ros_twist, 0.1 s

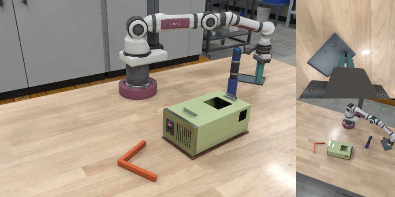R 196 542 15, 0 -1 -100, 96 -27 0, 6. Camera 1120 -579 583, -78 44 -44, 49 87 0

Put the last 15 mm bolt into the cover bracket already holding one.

twist: {linear: {x: -0.004, y: 0.002, z: 0.010}, angular: {x: 0.00, y: 0.00, z: 0.00}}
gripper: {position: 0.000}
